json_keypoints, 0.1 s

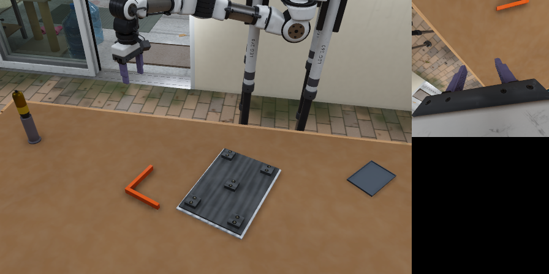R 620 -515 1047, 0 1 -100, 94 -34 0, 64. Base. Camera 1621 -102 1671, -76 -13 -64, -17 98 1
{"arm": {"points": [619.5, -515.9, 1167.2, 580.5, -500.8, 1047.2, 659.1, -529.6, 1047.2]}, "base": [0.0, 0.0, 0.000]}

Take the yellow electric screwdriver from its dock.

{"arm": {"points": [619.8, -516.9, 1166.1, 580.7, -501.6, 1046.2, 659.3, -530.4, 1046.1]}, "base": [2.1, -14.7, 0.000]}
